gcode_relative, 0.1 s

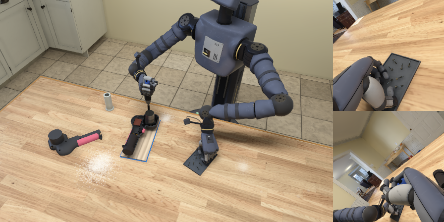R 535 31 250, -34 94 -1, 93 34 9, 0, tips 36 65 102, 20 39 68, 6 37 69, -9 33 68, -21 29 66. L 538 324 -2, 18 -5 -98, -46 -89 -4, 12, tips 18 -25 105, 18 -60 108, 6 -44 74, -10 -41 66, -21 -39 59. Base. Camera 1150 725 1016, -49 -52 -70, -73 69 0

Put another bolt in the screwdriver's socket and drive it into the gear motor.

T1 G91 G1 X-0.4 Y0.1 Z-2.4
T2 G91 G1 X0.0 Y0.0 Z0.0 A0.0 B0.0 C0.0 S12.5
